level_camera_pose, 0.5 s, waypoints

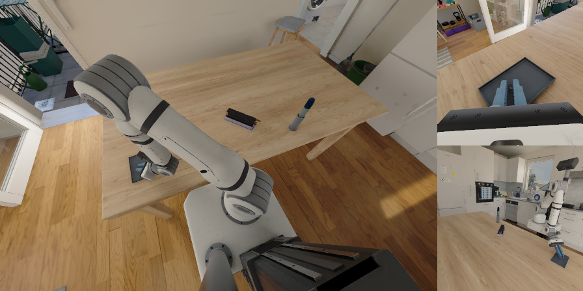R -385 687 281, -82 55 18, 22 0 98, 12. Base. Camera 1472, 0 86 51, 100 0 0
R404672320418555518522500598012 B500500500

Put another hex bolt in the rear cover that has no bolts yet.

R404673321
